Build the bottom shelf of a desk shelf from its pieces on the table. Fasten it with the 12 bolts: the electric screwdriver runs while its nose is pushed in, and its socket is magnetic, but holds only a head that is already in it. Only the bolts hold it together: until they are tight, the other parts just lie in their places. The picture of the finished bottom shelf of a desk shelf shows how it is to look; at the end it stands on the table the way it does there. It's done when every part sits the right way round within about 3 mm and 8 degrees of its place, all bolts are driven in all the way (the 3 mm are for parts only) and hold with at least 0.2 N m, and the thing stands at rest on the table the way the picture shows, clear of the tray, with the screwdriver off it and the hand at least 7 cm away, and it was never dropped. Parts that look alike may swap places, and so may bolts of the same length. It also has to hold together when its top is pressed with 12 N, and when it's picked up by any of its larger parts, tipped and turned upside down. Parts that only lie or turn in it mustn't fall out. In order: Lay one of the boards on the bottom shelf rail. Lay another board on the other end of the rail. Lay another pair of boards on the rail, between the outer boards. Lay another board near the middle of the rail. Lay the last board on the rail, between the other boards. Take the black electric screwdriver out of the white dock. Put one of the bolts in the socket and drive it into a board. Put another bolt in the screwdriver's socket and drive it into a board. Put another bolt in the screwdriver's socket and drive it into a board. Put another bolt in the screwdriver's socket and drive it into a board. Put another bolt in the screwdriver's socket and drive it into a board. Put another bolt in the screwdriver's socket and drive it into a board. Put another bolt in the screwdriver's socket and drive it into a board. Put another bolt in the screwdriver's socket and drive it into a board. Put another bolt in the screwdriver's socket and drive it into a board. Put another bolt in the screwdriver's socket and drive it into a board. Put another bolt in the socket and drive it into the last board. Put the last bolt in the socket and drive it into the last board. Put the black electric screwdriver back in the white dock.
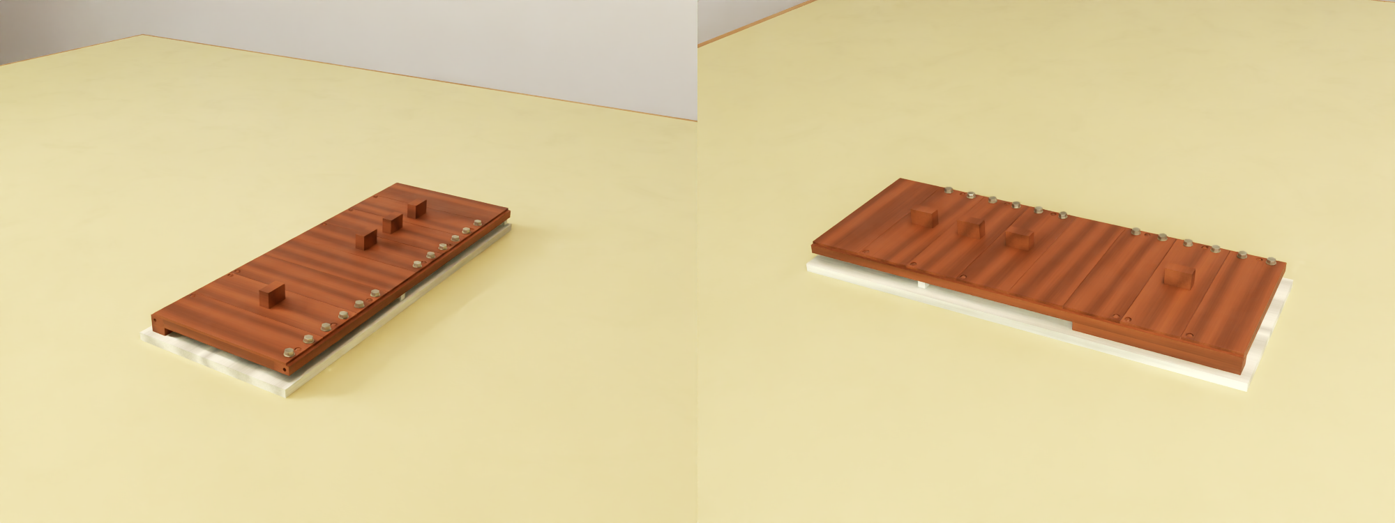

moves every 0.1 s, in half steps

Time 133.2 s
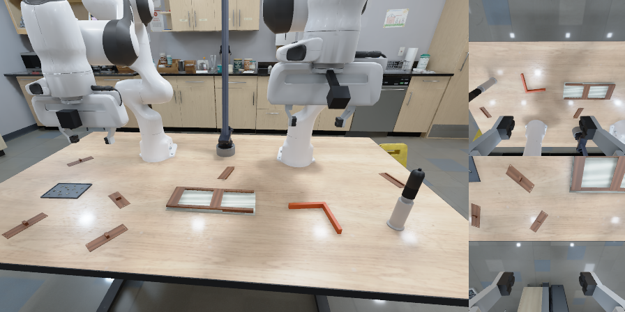C527 R409558373500600500600500491080e397473487 L539542354500600500400500509080e569473469

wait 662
E502502
E516517
E536538
E551553
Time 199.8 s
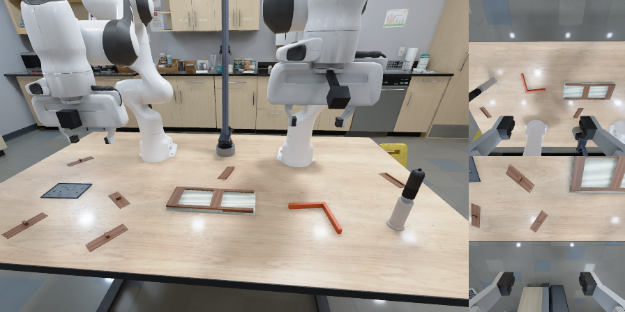C527 R409558373500600500600500491080e397473487 L539542354500600500400500509080e569473469

E546548
hold
hold
hold
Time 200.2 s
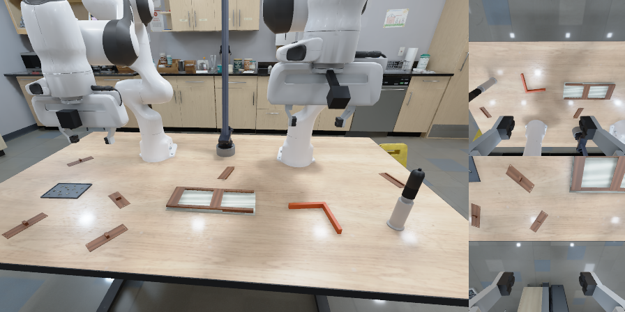C527 R409558373500600500600500491080e397473487 L539542354500600500400500509080e569473469

hold
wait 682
R500502500500498500460 L500502502500502500467
R498510500500496500460 L497506506500506500500
R496520500500492500460 L491512517500514500500
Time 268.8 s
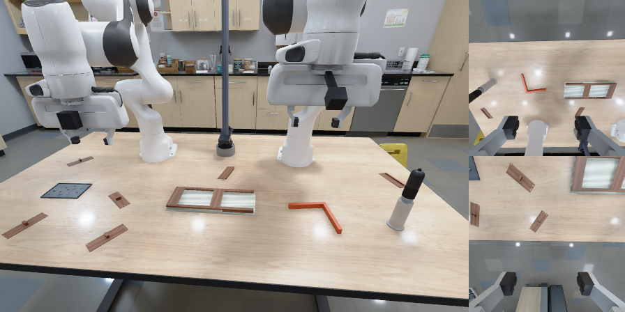C527 R409559373500600500600500493067e397473487 L538542355500600500401500512061e569473470

R494534501500486500460 L485520529500526500500
R494548499500478500464 L482528542500538500500
R492568499500470500500 L475538556500550500500
R488582497500464500500 L470544567500560502500
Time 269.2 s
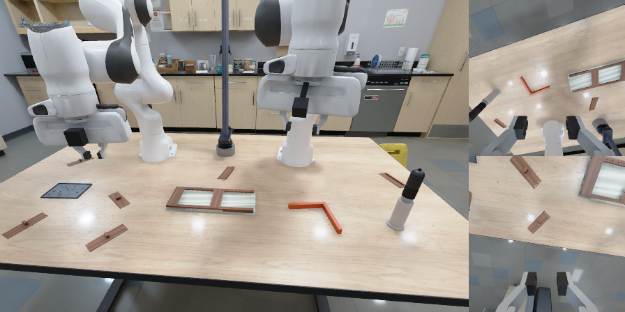C527 R408571373500600500599500512024e397474484 L534549365500600500409500542047e569472476

R488594497500458500500 L465548575500566502500
R486598497500456500500 L463550578500568500500
R484600499498454500500 L463550578500568500500
R480600500498454498500 L465552577500568502500
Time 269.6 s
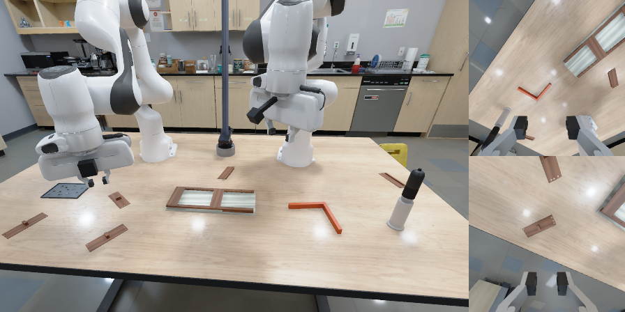C527 R404591372500600500590500544024e396477473 L526560381500600500442500581047e570471485

R480600500500454498500 L465552577502570502500
R482596498500458500500 L465552579502570500500
R484586497498462500500 L465552579502570500500
R490574497498468500500 L463554580500568500500
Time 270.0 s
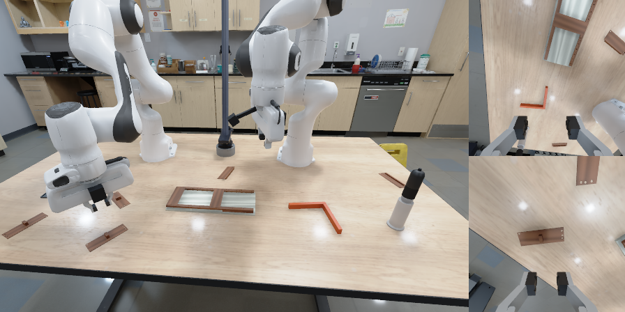C527 R400611371500600501573499569024e394484462 L519571398500600501491499600047e572471492

R492558499498478500500 L461560578502568500500
R498548498500486500500 L459560576502570502500
R498540498 L456558574502570502500
R500536500500496500500 L454554572502568500500
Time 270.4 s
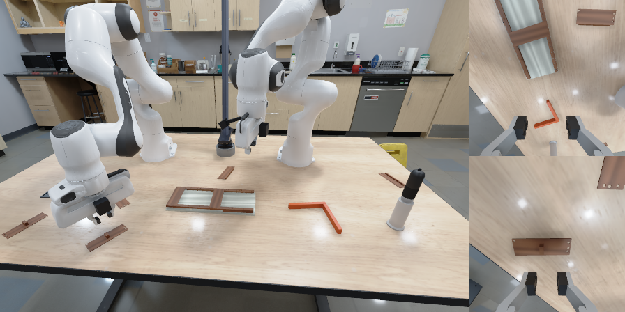C527 R400621371500600501566499575024e393489454 L510584414501600502542498591047e572471493

R500526500 L454554572502568500500
R500518502 L454556572502570500500
R500508500 L452556573500570500500
L452554575500568500500
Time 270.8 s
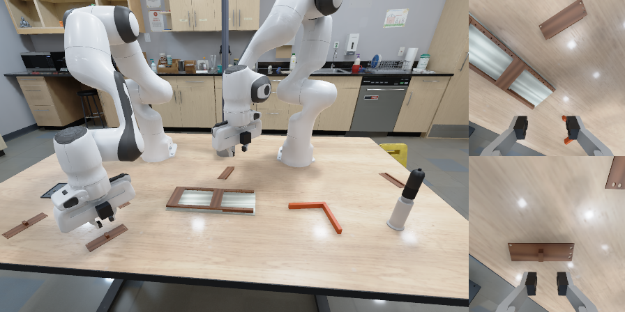C527 R400624371500600501565499576024e393491452 L500595429503600501582497558047e568471489

L459552576502568500500
L463554578502570500500
L469554579502570500500
L473554581502568500500
